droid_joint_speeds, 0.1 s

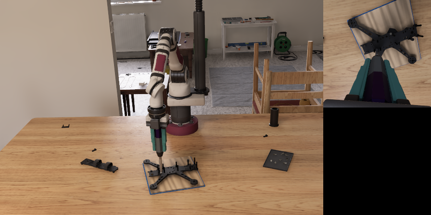R joints 8 36 89 -17 64 -15, 445 -63 135, 1 0 -100, 19 98 0, 28. Camera 1703 94 830, -92 -10 -38, -9 99 -6

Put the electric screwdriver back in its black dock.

[-0.01, -0.01, 0.00, 0.00, 0.01, 0.01, 1.00]
